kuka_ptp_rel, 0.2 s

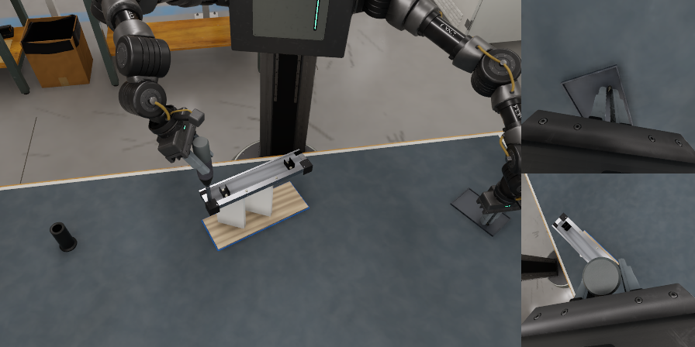R joints 114 22 -114 64 -59 48 55, 655 -156 347, 0 51 -86, 100 0 0, 37. L joints 77 54 -104 45 -67 11 -81, 516 631 15, 0 0 -100, 24 -97 0, 9. Torso joints 723. Base. Camera 1267 30 1099, -62 -6 -78, -10 99 1

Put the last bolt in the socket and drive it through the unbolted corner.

R: PTP_REL {A1 -0.06, A2 0.54, A3 0.39, A4 0.95, A5 0.00, A6 -0.58, A7 0.31}
R: GRIP(27.2)
L: PTP_REL {A1 -0.01, A2 -0.12, A3 -0.06, A4 -0.22, A5 0.00, A6 0.10, A7 -0.07}
L: GRIP(9.7)
